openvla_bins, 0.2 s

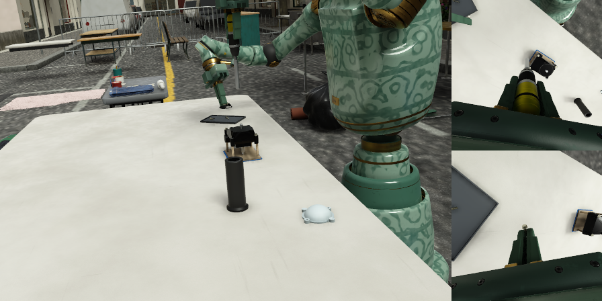R -10 -174 1631, 27 95 -18, 42 -28 -86, 3. L 22 -335 1333, 6 95 30, 47 24 -85, 31. Base. Camera 428, -8 -95 -31

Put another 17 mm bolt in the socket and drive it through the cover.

130 126 107 118 175 107 1 128 128 128 128 128 128 49 128 128 128
